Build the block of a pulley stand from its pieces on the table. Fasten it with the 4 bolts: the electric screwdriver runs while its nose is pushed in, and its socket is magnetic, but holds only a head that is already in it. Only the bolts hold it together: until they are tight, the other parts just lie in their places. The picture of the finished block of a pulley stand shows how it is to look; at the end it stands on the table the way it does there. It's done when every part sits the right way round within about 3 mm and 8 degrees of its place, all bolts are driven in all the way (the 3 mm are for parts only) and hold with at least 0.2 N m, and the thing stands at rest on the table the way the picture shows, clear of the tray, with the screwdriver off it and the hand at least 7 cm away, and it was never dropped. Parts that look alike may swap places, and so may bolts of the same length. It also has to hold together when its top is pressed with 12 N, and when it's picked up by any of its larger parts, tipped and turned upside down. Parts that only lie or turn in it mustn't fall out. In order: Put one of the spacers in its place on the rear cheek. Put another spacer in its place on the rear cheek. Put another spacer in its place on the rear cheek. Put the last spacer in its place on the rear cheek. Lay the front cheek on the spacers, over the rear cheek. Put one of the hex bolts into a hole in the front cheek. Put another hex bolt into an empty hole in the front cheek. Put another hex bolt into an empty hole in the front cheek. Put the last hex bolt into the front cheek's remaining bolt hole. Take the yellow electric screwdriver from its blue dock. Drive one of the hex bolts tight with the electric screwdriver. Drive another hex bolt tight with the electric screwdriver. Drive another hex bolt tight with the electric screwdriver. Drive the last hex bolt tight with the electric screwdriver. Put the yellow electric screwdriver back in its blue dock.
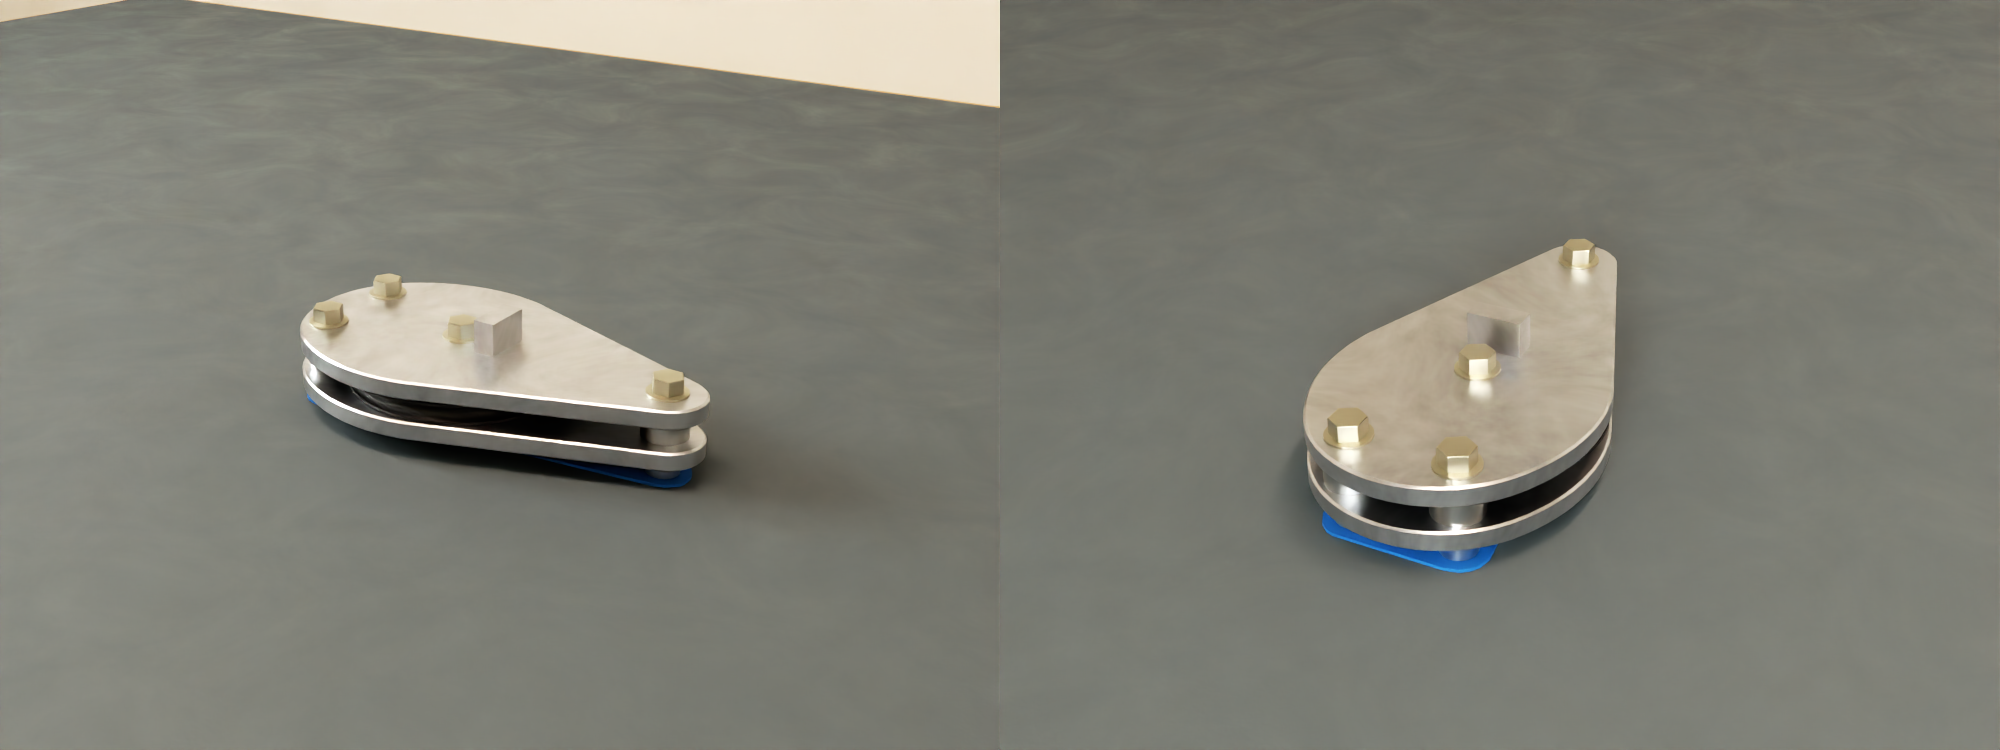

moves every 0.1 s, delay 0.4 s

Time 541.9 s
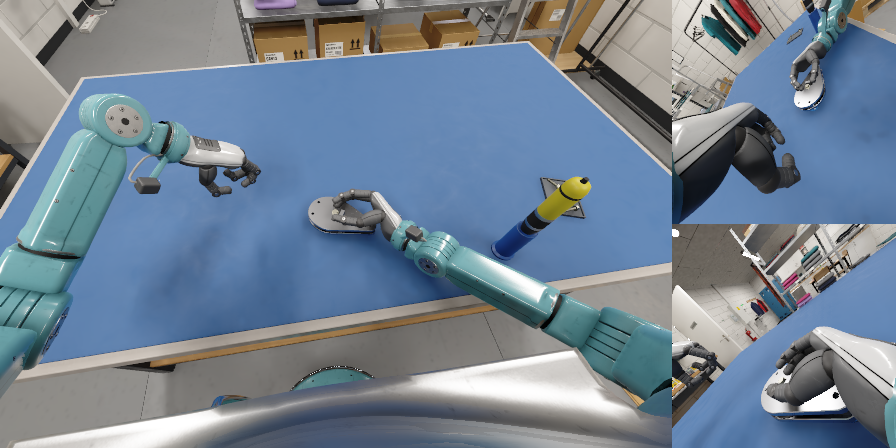C558 R500620336401514506506500600028t515525625i521568625m504568625e596597261 L448608339500600500412500452009t517470607i518436608m507456574e401583268 E492558

R507488500
R507486500
R506488500
hold
hold
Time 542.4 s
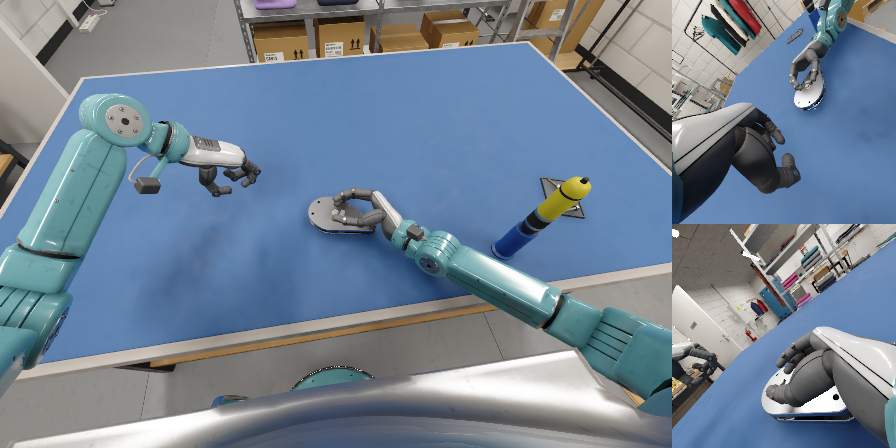C558 R501619336401514506506500600030t515524624i521569625m504569625e597596261 L448608339500600500412500452009t517470607i518436608m507456574e401583268 E492558

hold
hold
hold
hold
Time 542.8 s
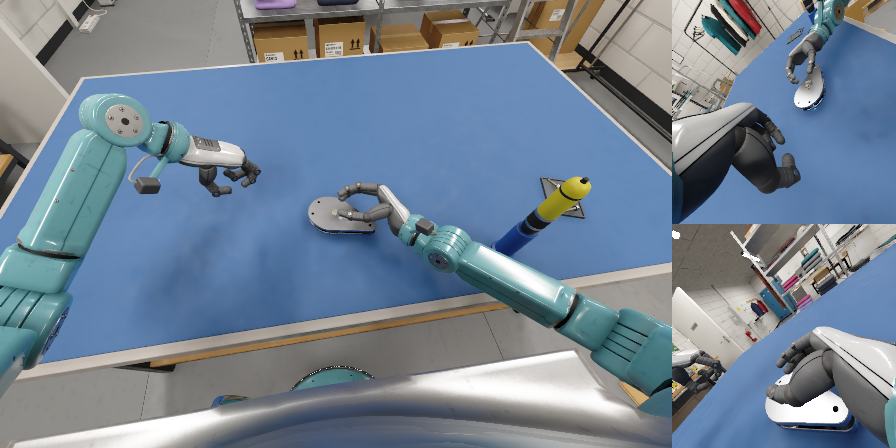C558 R503615336401514506506500600030t515524624i521569625m504569625e599595260 L448608339500600500412500452009t517470607i518436608m507456574e401583268 E492558

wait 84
R501497501
R502492501
R505482502500499500500
R507470503
R511460505500499500500
R513453504
R515450503500501501500
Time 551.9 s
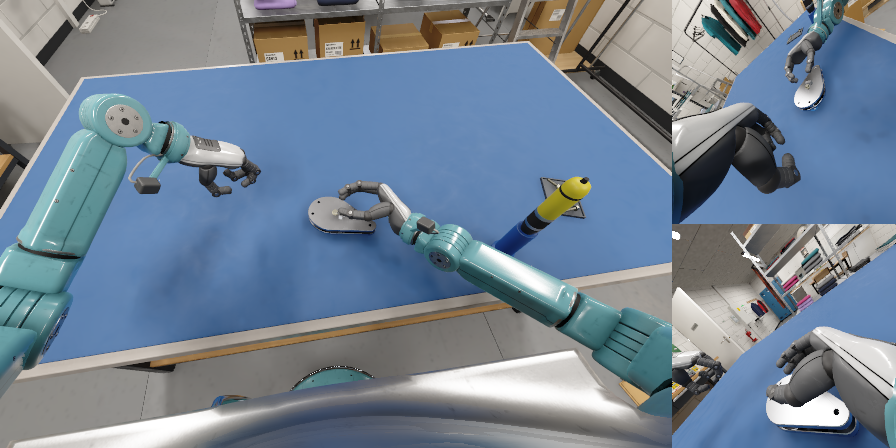C558 R503613336401514506506500600030t515524624i521569625m504569625e600594260 L448608339500600500412500452009t517470607i518436608m507456574e401583268 E492558

R516449501500502501500
R517449501500503500500e514487499
R516449503501503500500
R516449505501503500500
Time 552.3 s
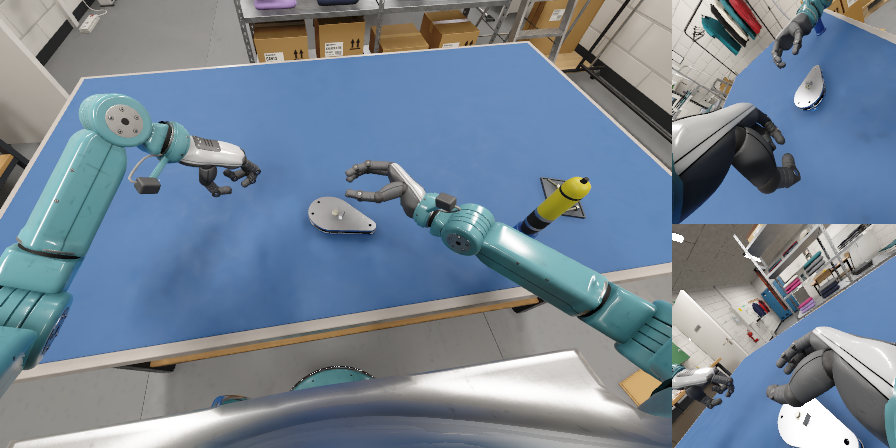C558 R507598337401514504504500600030t515524624i521569625m504569625e606589262 L448608339500600500412500452009t517470607i518436608m507456574e401583268 E492558

R515450507500503500500
R515451510
R513452516
R511456522500499501500
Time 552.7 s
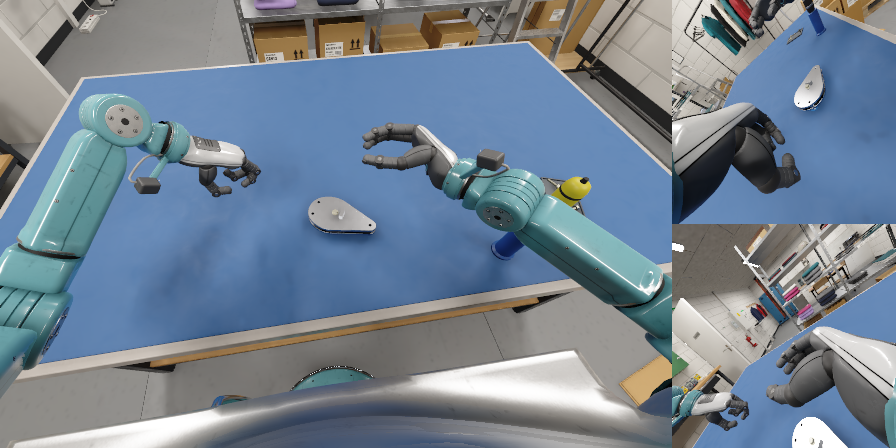C558 R514577338401514508508500600030t515524624i521569625m504569625e611584261 L448608339500600500412500452009t517470607i518436608m507456574e401583268 E492558

R508463527500497501500
R505472526500496500500
R503481519501497500500
R502490511
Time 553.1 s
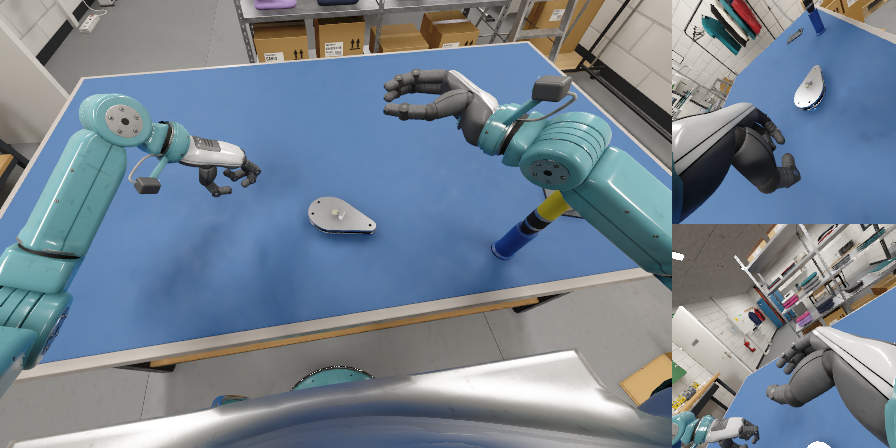C558 R520556343402514511511500599030t515524624i521569625m504569625e616575268 L448607339500600500412500452009t517470607i518436608m507456574e401583268 E492558

hold
R500499501
R500500500500500500500
hold
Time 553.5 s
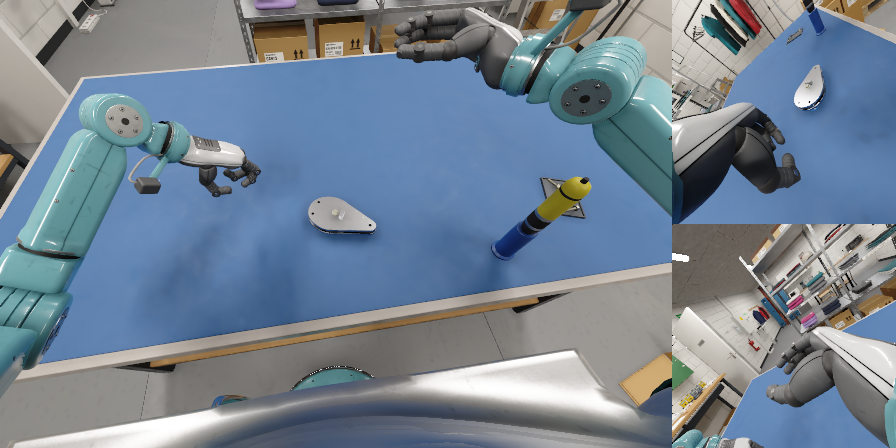C558 R523544352401514507507500600030t515524624i521569625m504569625e616565277 L448608339500600500412500452009t517470607i518436608m507456574e401583268 E492558

hold
hold
B500498500
B500491500
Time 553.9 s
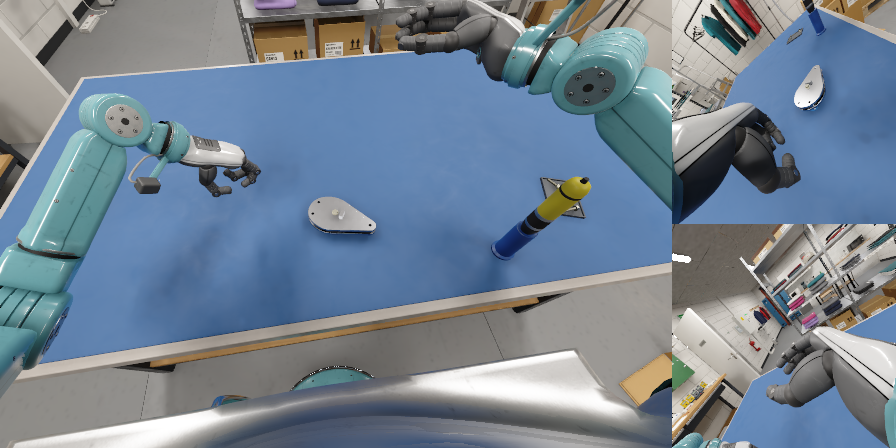C558 R523543353401513506506500600030t515524624i521569625m504569625e616565278 L448607339500600500412500452009t517470607i518436608m507456574e401583268 E492558

B500481500
B500470500
B501460499
B501452499
B500445499
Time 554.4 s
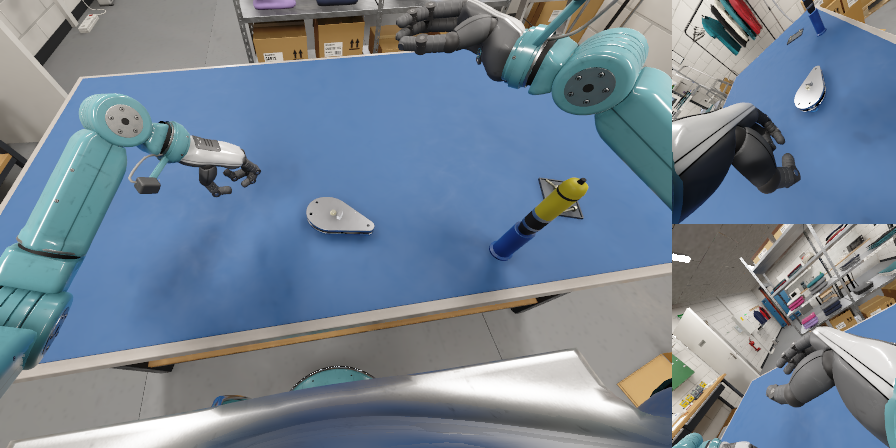C558 R521543354401514506506500600030t515524624i521569625m504569625e614566279 L446608339501600500413500451009t517470607i518436608m507456574e399583268 E492558

B500439500
B501436499
B501434499
B501434499
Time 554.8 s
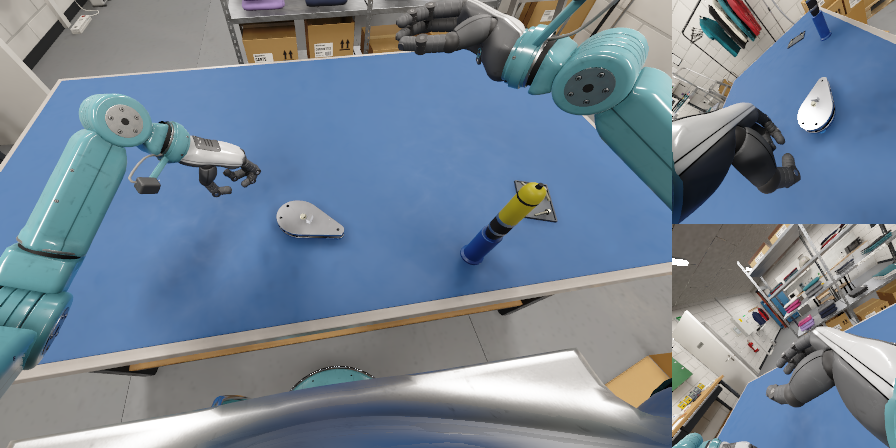C558 R528543353401514506506500600030t515524624i521569625m504569625e618565277 L453608338500600500412500452009t517470607i518436608m507456574e403583267 E492558

B500436500
B500439499
B500444499
R499500500 B501451499
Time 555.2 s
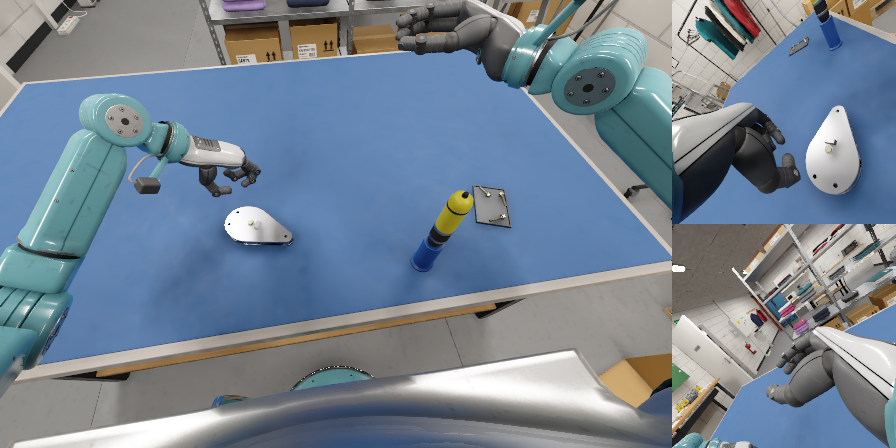C558 R529543353401514506506500600030t515524624i521569625m504569625e618565277 L454608338500600500412500452009t517470607i518436608m507456574e403583267 E492558

B501459500
B500468500
B500478500
B500488500
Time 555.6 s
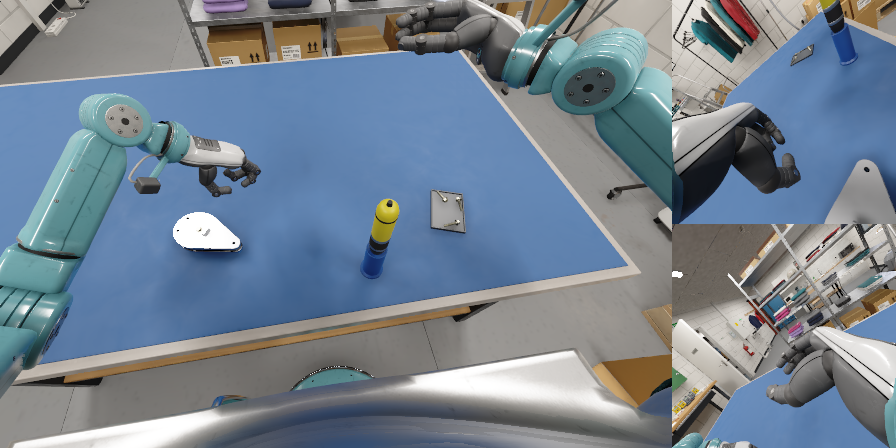C558 R528545351401513506506500600030t515524624i521569625m504569625e618567275 L453610336500600500412500452009t517470607i518436608m507456574e403585265 E492558

hold
hold
hold
hold
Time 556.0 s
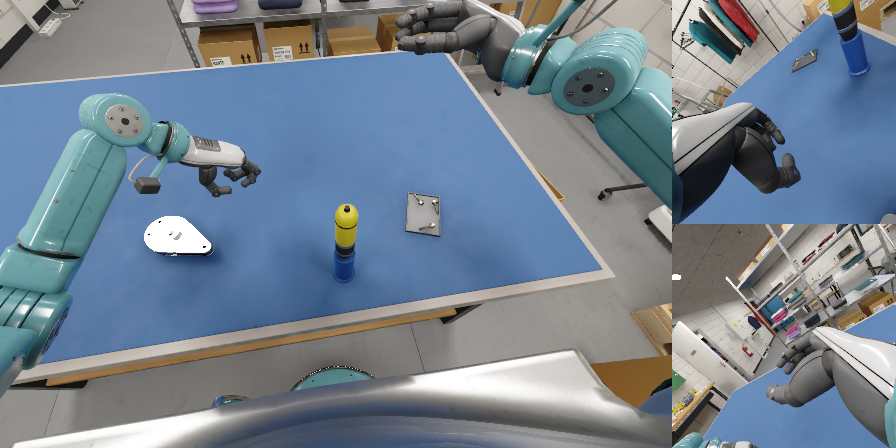C558 R525543352401513505505500600030t515524624i521569625m504569625e618566278 L450608337500600500413500451009t517470607i518436608m507456574e403583265 E492558

hold
hold
hold
hold
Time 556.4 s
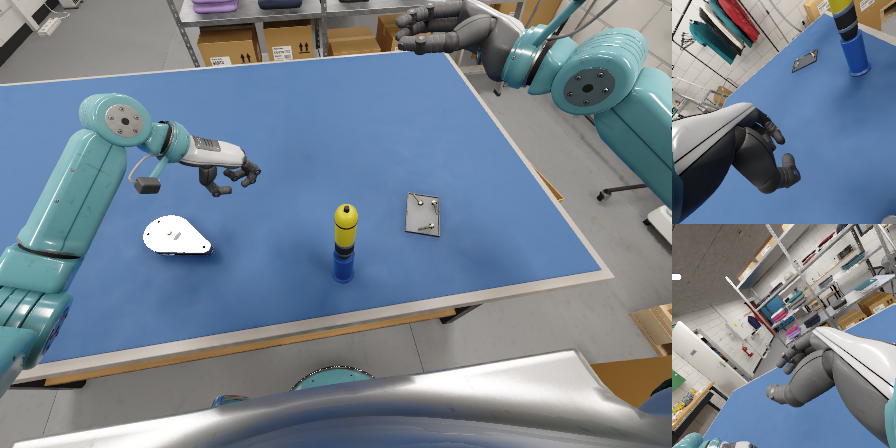C558 R524543352401514505505500600030t515524624i521569625m504569625e618566278 L450608337500600500413500451009t517470607i518436608m507456574e404583265 E492558

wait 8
R500501500501499500500 L498500500
R501504500502497498500 L493500499
R503509500504494496500t500501500i500499500m500499500 L485500498
R506516501508490494500e501500498 L475500496
R507522502512487492500t500502500i500498500m500498500e492516500 L466500495
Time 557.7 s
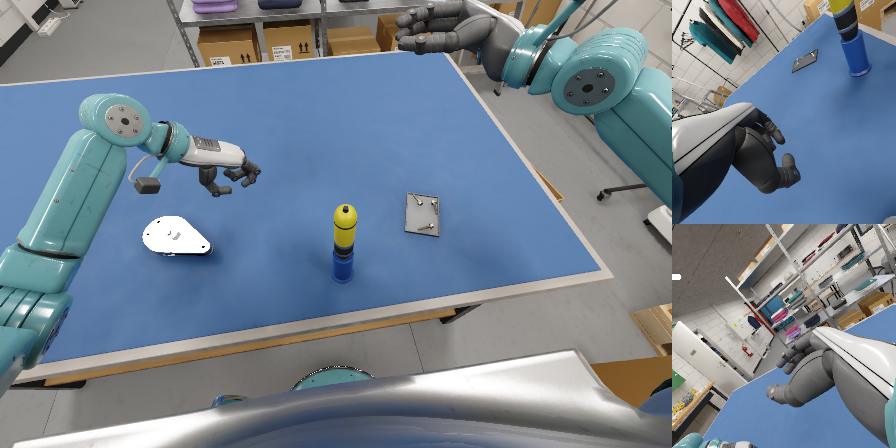C558 R524543352401513505505500600030t515524624i521569625m504569625e618566278 L450608336500600500413500451009t517470607i518436608m507456574e404583265 E492558

R508526502514484490500t500504499m500499500 L457500494
R508528502516481488500t501508498i500496499m500498499 L451501492
R509528501517480488500t501513497i499493498m500497499 L448500492
R509529500517480488500t501511497i499493498 L447500492
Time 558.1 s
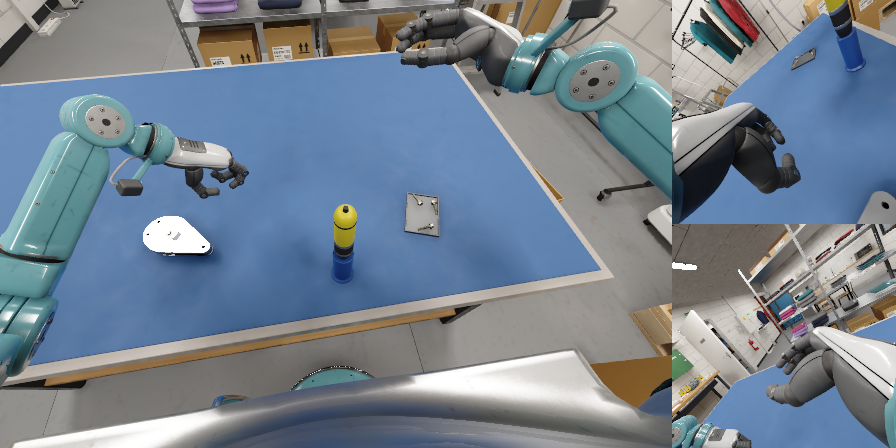C558 R526548352402520496494491599028t515525624i521568625m504568625e619565278 L442608335500600500413500451009t517470607i518436608m507456574e401583263 E492558

R509530500517480488500t501513496i499492498m500496499 L447501492
R509530500517480488500t500507498i500496499 L447501492
R508530500517480488500t500505498i500496499m500497499 L448500492
R508530500517480488500t500499501i500499500m500498500 L448499492
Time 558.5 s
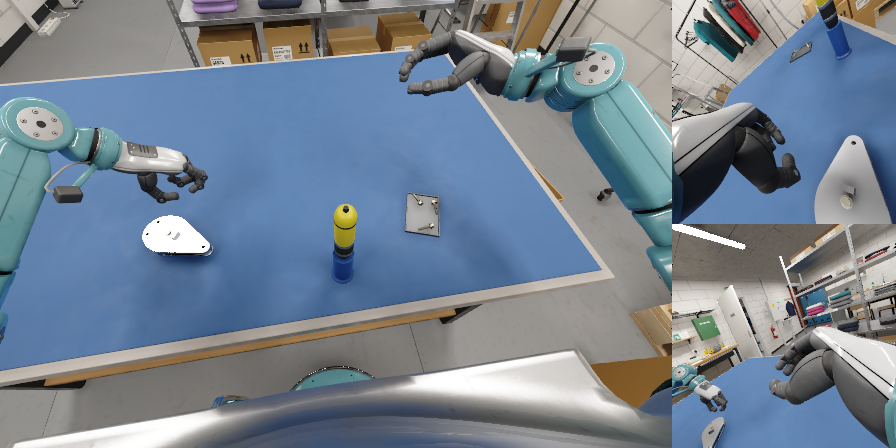C558 R529561353410538478467473590014t516535622i521562624m504566624e610574280 L421608334500600500413500451009t517470607i518436608m507456574e391580258 E492558

R508531499517480487500i500500501 L448499492
R508531498517480487500 L447499492
R509530498517480487500t499488504i501506502m500502502 L447499492
R509529499517480488500m500502502 L449500492
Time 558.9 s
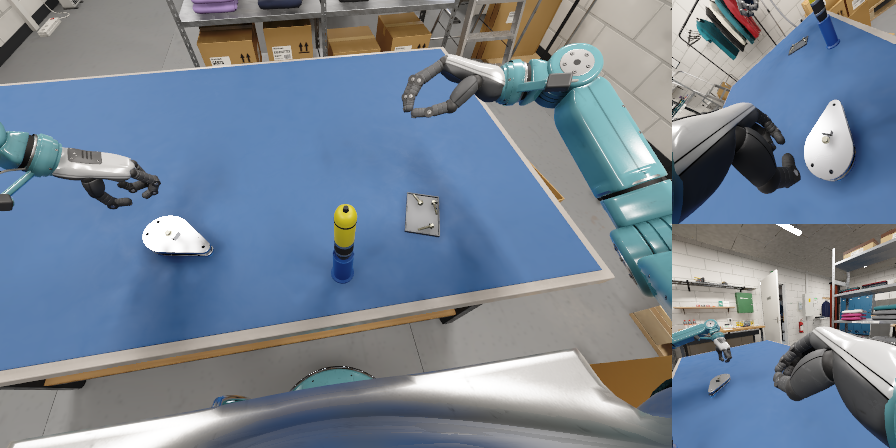C558 R533574352426559466438461568000t517544619i520557622m504562623e603575286 L399608330501600500413501452009t517470607i518436608m507456574e384575254 E492558

R509529500517480488500t499491503 L453500492
R509530500516480487500 L458500493
R508531499516481487500 L469500495
R508531499517481488500 L482500497
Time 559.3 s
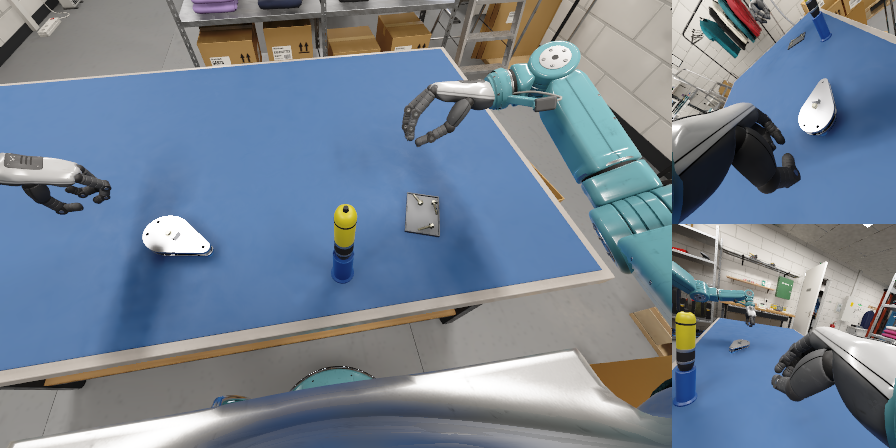C558 R538588351449578465416461538009t516537623i521560624m504562625e597573293 L377608327501600500413501451009t517470607i518436608m507456574e380569254 E492558

R509531498517480488500 L492500499
R509530496517480488500
R508529496516482488500
R508527497514484490500
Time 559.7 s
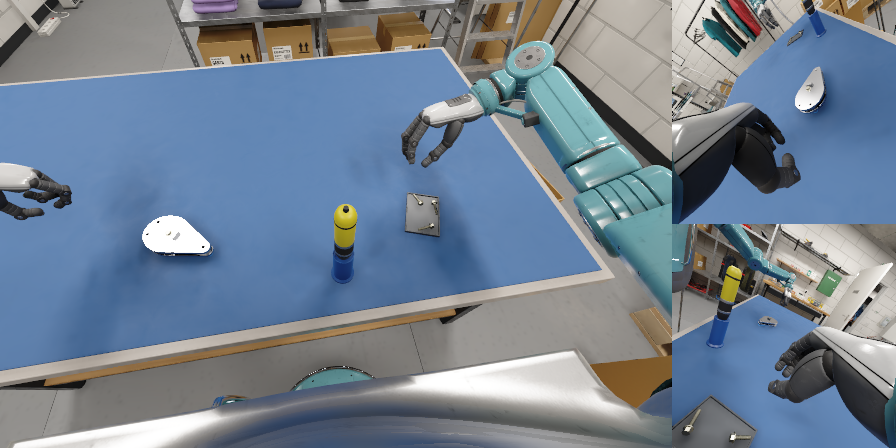C558 R542601351473593474404473504017t515531625i521563625m504563625e593570298 L361608324501600500413501451009t517470607i518436608m507456574e379561259 E492558

R506520498510488493500
R503513498506492495500
R501506499
R500502500501499499500
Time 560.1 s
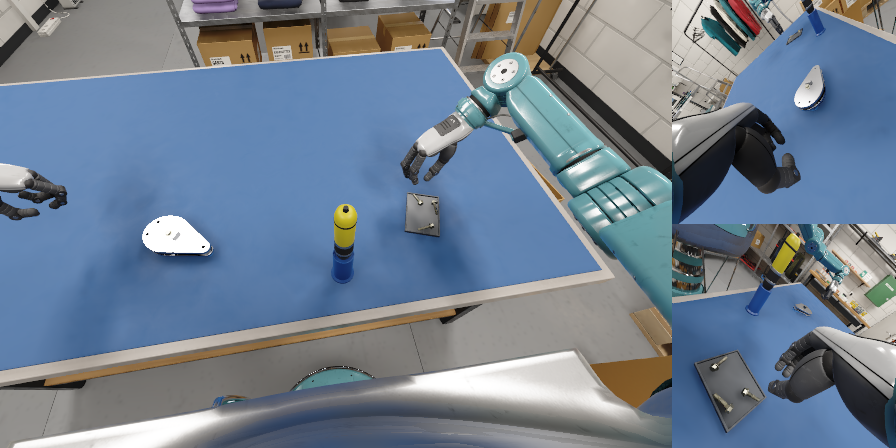C558 R547614351494600492404492473017t515531625i521563625m504563625e592571298 L360608324500600500413500451009t517470607i518436608m507456574e379560260 E492558

R500500500
hold
hold
hold
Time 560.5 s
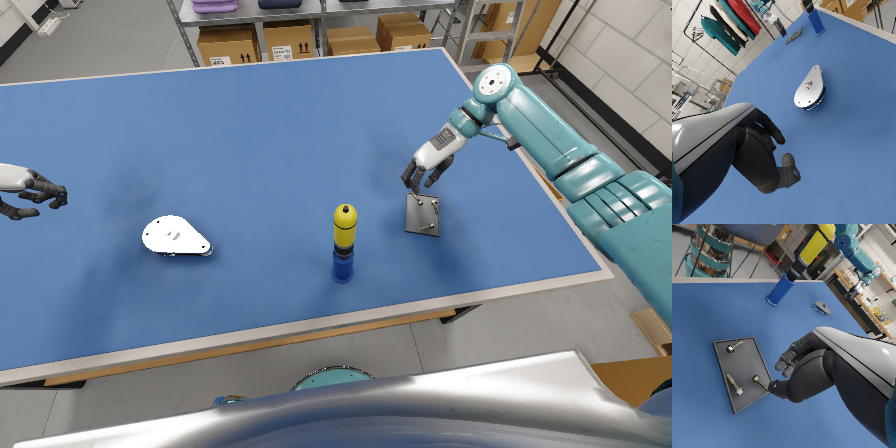C558 R548619350500600500407500463017t515531625i521563625m504563625e592572297 L360608324500600500413500451009t517470607i518436608m507456574e379560260 E492558

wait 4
R501504497e504499498
R502509494
R504515491
R505518490
R504517492
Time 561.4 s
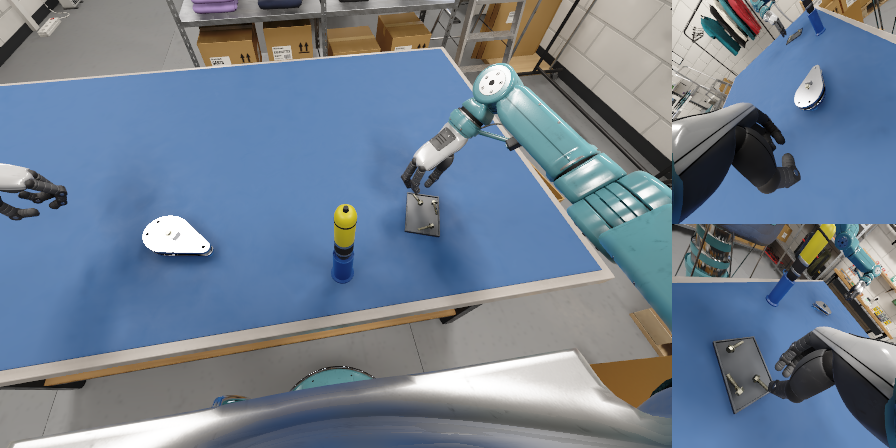C558 R548619350500600500407500463017t515531625i521563625m504563625e592572297 L360608324500600500413500451009t517470607i518436608m507456574e379560260 E492558

R502514495
R500511499
R500509500
R500506500
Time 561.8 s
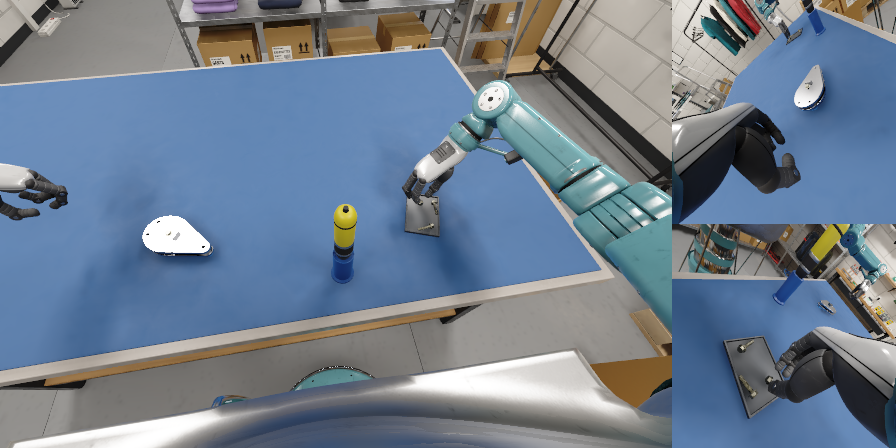C558 R551625346500600500407500462017t515531625i521563625m504563625e596573294 L361608322500600500413500451009t517470607i518436608m507456574e381559258 E492558

hold
hold
hold
R500502500500500501500
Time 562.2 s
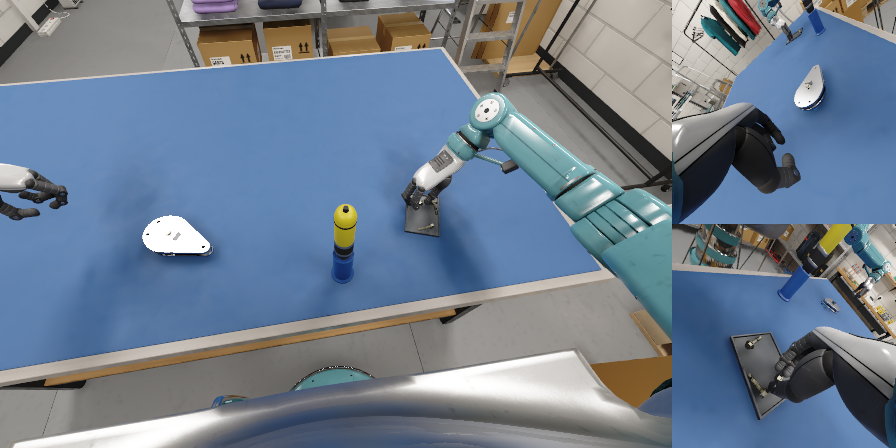C558 R551629346500600500407500462017t515531625i521563625m504563625e596575293 L361608322500600500413500451009t517470607i518436608m507456574e381559258 E492558

hold
R500501500
R501500499
Rt499505500i500497501m500495500
R500499500t500505500
Ri500495500m500495500
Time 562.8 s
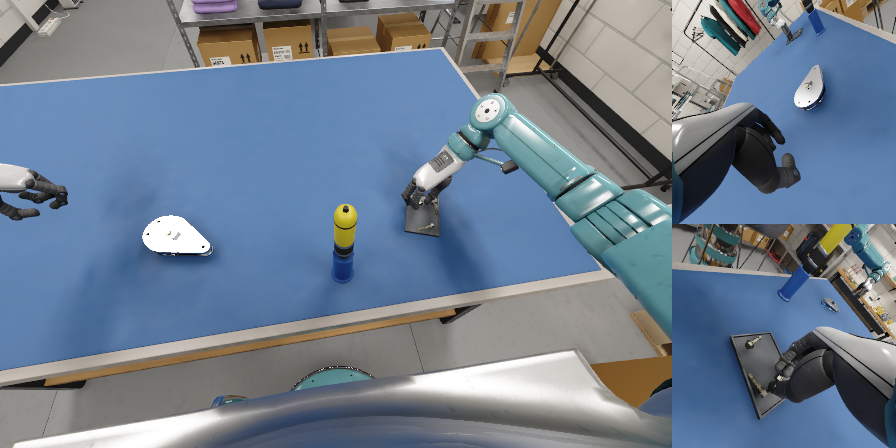C558 R551629346500600500407500462017t516531625i521563625m504563625e596575293 L361608322500600500413500451009t517470607i518436608m507456574e381560258 E492558

Rt500504499m500498499
R500500500t500505499i500497499m500498499
hold
hold
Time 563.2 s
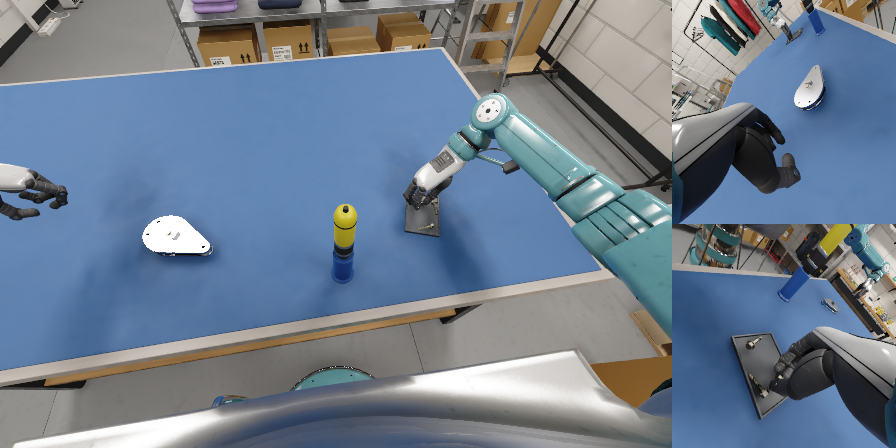C558 R551629346500600500407500462010t515535625i521560626m504559626e596575293 L361608322500600500413500451009t517470607i518436608m507456574e381559258 E492558

Ri500498499
Rm500498499
R500501500
hold
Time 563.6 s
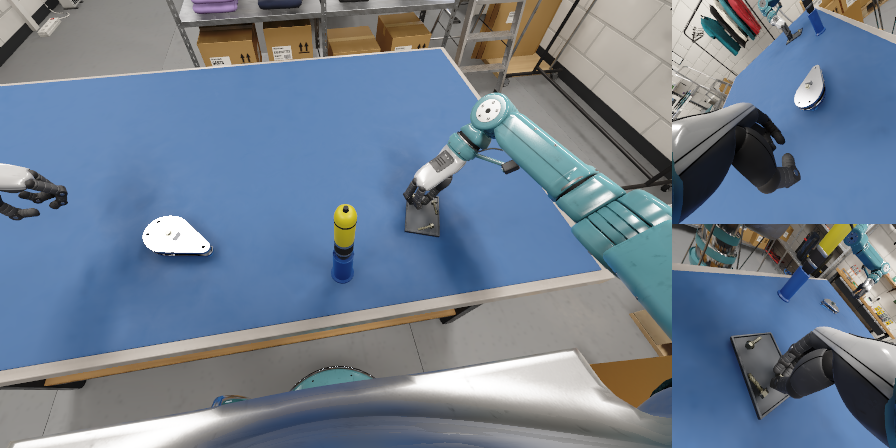C558 R551629346499600500407500462005t515537624i521557625m504558625e596575293 L361608322500600500413500451009t517470607i518436608m507456574e381559258 E492558

R500502500i499500500
hold
hold
hold
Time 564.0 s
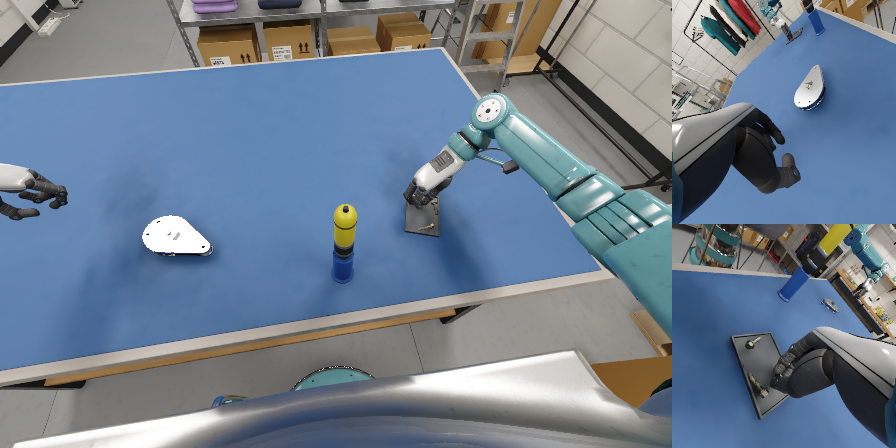C558 R551629346499600500407500462005t515537624i522556624m504558625e596575293 L361608322500600500413500451009t517470607i518436608m507456574e381559258 E492558

hold
hold
hold
hold
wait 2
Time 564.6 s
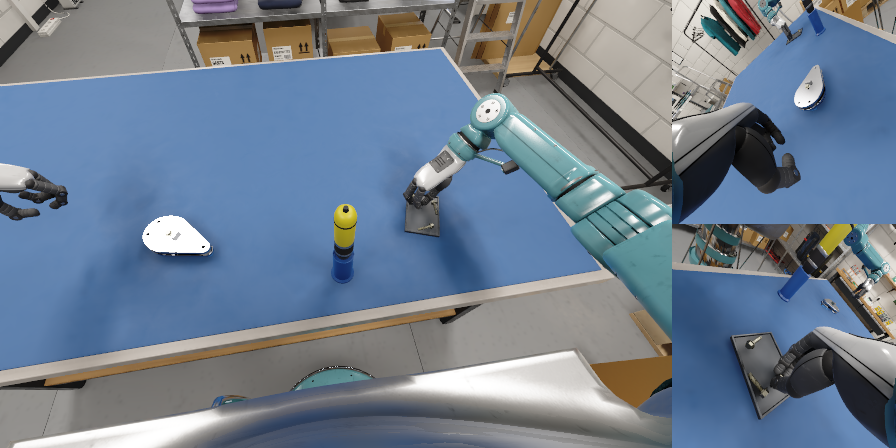C558 R551629346499600500407500462005t515538624i521557625m504558625e596575293 L361608322500600500413500451009t517470607i518436608m507456574e381559258 E492558

hold
hold
Rt499503499
hold
hold
hold
hold
Rm501498500
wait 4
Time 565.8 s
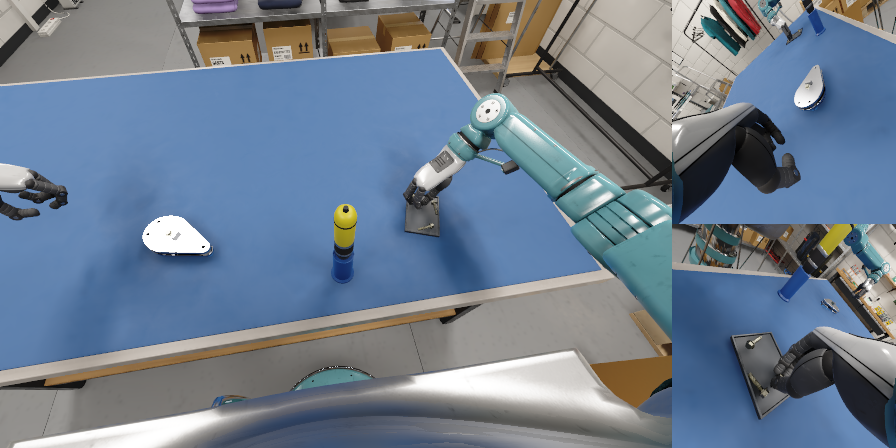C558 R551629346499600500407500462005t515538624i521557625m504558625e596575293 L361608322500600500413500451009t517470607i518436608m507456574e381559258 E492558

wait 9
Rm500498499
hold
hold
hold
hold
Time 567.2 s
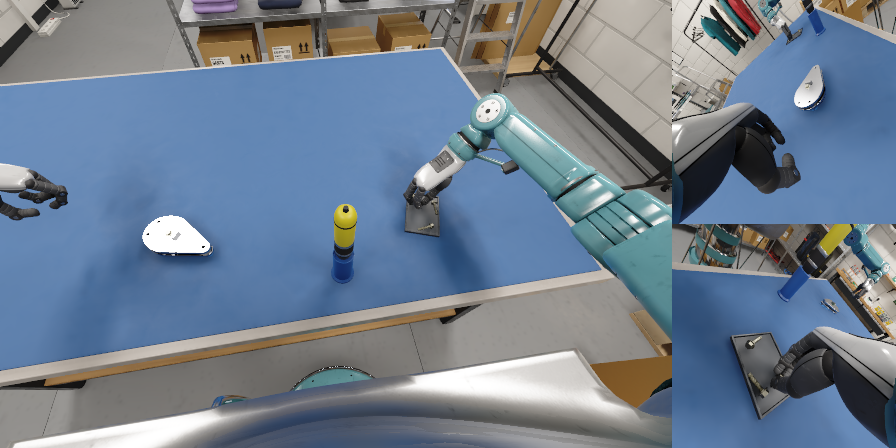C558 R551629346499600500407499462005t515538624i521557625m504558625e596575293 L361608322500600500413500451009t517470607i518436608m507456574e381559258 E492558

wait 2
R500501500
R501500500
R501499500
R500498500
R500497500
R500496500
R500490501
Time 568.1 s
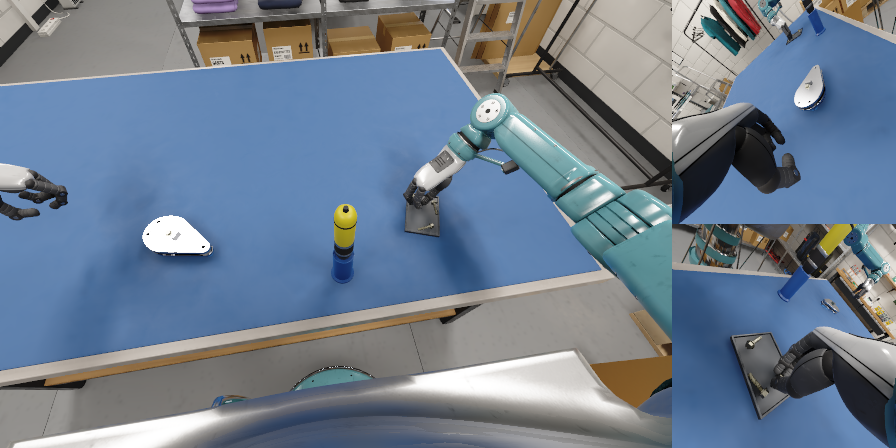C558 R551629346499600500407500462005t515538624i521557625m504558625e596575293 L361608322500600500413500451009t517470607i518436608m507456574e381559258 E492558

R500483501
R501477500
R501474500
R500476500
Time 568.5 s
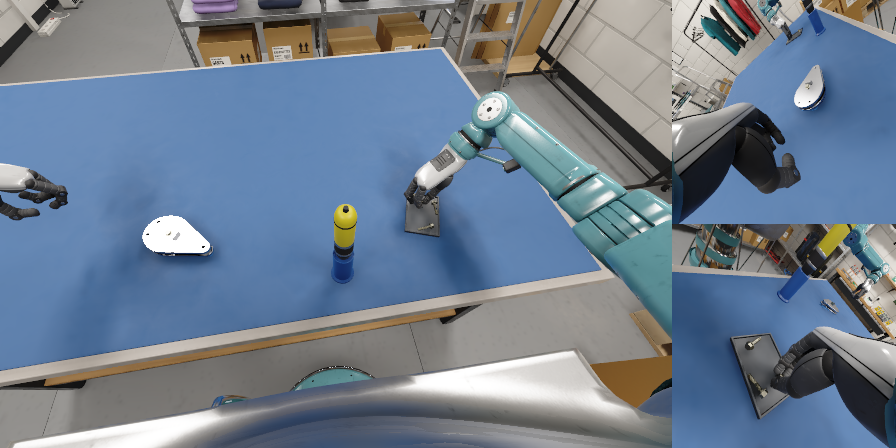C558 R551628346499600500407500462005t515538624i521557625m504558625e596575293 L361608322500600500413500451009t517470607i518436608m507456574e381559258 E492558

R500481500
R500490500
R500497500
hold
